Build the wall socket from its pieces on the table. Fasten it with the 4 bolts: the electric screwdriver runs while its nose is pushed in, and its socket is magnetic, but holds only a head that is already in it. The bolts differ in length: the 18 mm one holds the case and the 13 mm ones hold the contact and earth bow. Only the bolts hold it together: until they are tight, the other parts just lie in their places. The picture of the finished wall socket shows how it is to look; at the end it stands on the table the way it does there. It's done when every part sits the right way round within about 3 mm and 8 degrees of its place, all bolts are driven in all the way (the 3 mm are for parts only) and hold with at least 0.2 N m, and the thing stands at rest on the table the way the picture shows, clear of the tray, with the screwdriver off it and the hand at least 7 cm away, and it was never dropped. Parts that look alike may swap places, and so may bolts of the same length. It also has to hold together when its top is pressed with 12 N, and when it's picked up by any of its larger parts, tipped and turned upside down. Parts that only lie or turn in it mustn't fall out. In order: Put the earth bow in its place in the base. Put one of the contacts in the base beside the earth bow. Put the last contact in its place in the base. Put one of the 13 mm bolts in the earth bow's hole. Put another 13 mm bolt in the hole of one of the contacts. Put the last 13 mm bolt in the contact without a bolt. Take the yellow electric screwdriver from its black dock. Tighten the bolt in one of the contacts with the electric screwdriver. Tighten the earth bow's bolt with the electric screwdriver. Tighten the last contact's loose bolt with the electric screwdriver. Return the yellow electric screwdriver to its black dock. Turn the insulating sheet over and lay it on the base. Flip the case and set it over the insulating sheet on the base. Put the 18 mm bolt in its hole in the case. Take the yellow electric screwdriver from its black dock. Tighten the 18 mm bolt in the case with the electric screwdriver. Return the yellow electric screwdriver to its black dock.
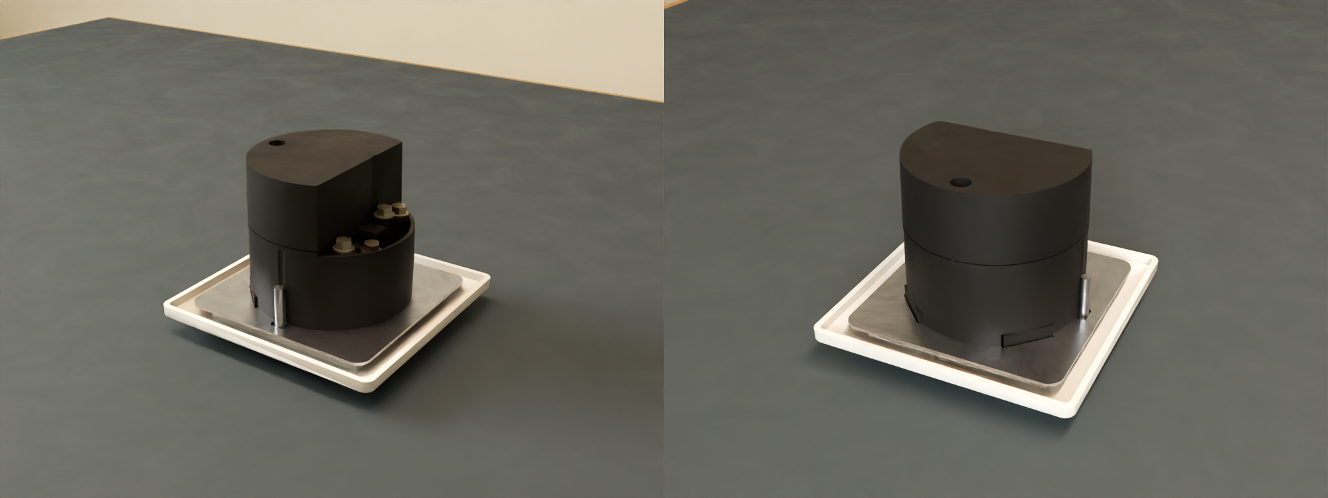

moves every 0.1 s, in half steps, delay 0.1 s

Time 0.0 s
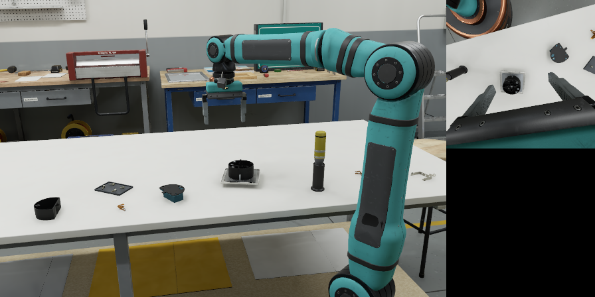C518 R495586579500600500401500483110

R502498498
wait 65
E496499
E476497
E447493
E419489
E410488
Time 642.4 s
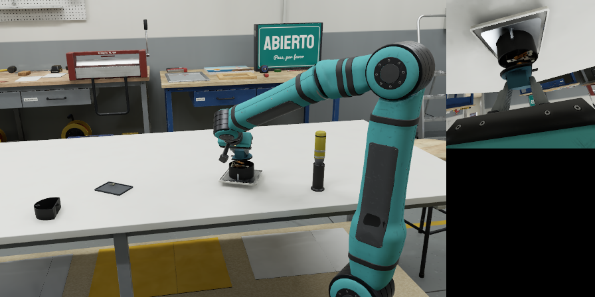C518 R510622609522562575404500527037

hold
R502502499
R501500498
hold
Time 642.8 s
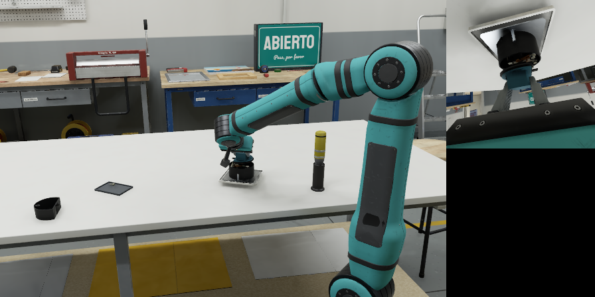C518 R511624609522560577404501527037

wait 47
R502498499
R504502501500502500500
R505506503
R505510503
R503510503
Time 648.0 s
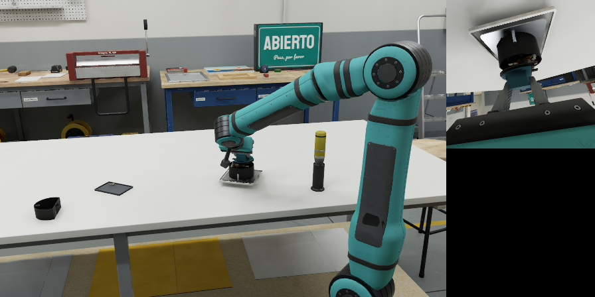C518 R511624610523561576404501528037

R502508501
R502506499
R501504498
R501504498
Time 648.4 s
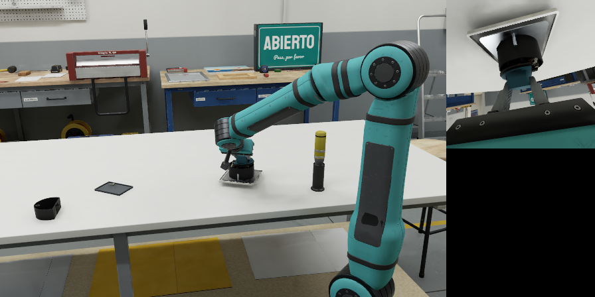C518 R512626610523561576404501528037

R501504498
R502498499500500500500
hold
hold
hold
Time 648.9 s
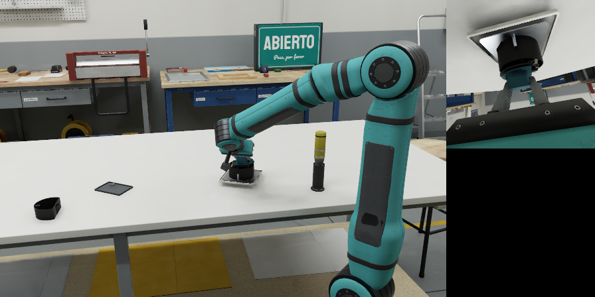C518 R511627610523560577404500528037

R501498498
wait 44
R502498499498500501500
R501498498
R501500498
hold
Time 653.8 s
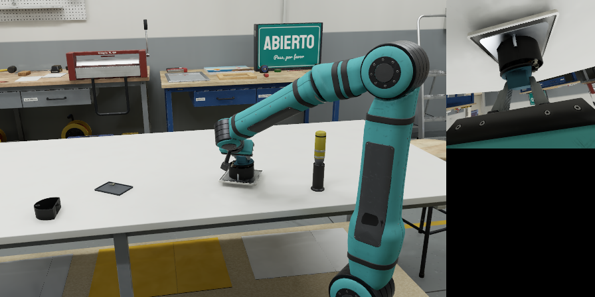C518 R511627610523561576404500528037

R501500498
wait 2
R499498498
R499500498
R501502498
hold
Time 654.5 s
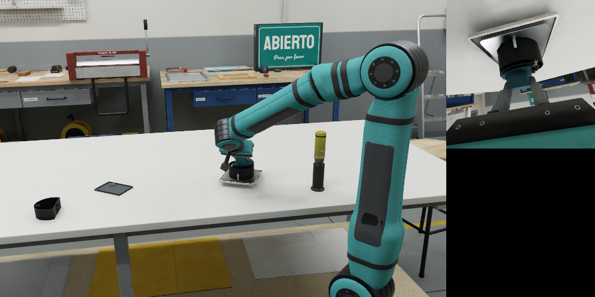C518 R511627610523561576404501528037

R502502499
hold
hold
hold
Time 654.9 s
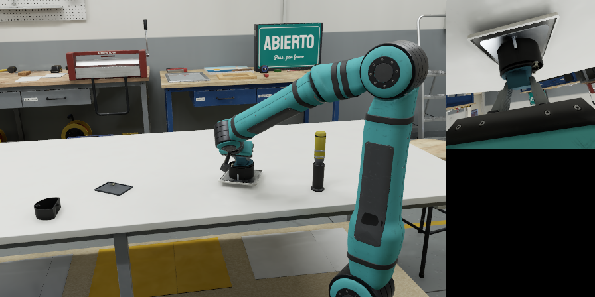C518 R511628610523560577404500528037

hold
hold
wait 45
R501500498
R501502498
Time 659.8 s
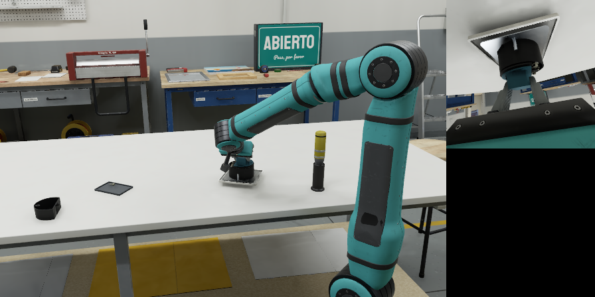C518 R511628610523561576404501528037

hold
R501502498
R501502498
R501504498
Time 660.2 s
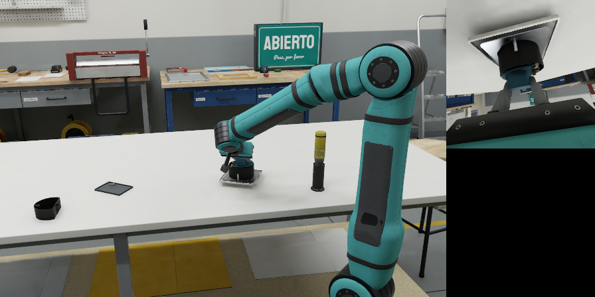C518 R511629610523560576404500528037

hold
R501502498
hold
hold
R502502499
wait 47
R502502499500502500514
R502502499500502500512
